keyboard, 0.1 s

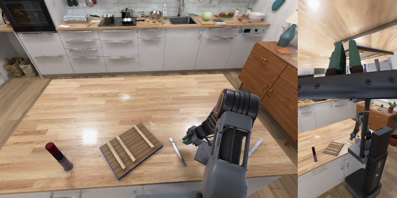R 221 772 463, -53 85 6, -10 1 -100, 10. Base. Camera 829, 0 68 73, 100 0 0

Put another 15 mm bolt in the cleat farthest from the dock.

> d20 f1 s5 i1 e3 j3
